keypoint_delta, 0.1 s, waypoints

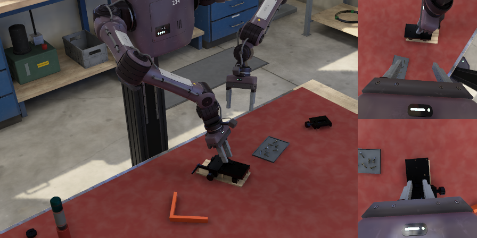R 120 1180 1485, 32 93 -17, -47 0 -88, 28. L 183 1058 1641, -10 90 -42, -89 11 44, 83. Base. Camera 1263, -3 56 83, 100 5 0

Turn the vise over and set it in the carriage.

R500481501501500501501500501 L500500500500501499500500500 B500500500
